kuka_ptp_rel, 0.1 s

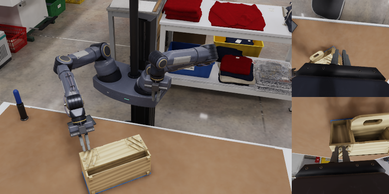R joints -4 78 55 52 -69 52 -3, 673 133 166, 35 44 -83, -79 62 0, 11. L joints 85 37 112 106 129 -100 -135, 344 333 313, 0 -1 -100, -26 97 -1, 11. Torso joints 505. Base. Camera 1355 784 1186, -70 -35 -62, -46 89 2

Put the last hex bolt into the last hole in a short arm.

R: PTP_REL {A1 -0.12, A2 -0.01, A3 0.04, A4 -0.20, A5 0.07, A6 0.13, A7 -0.08}
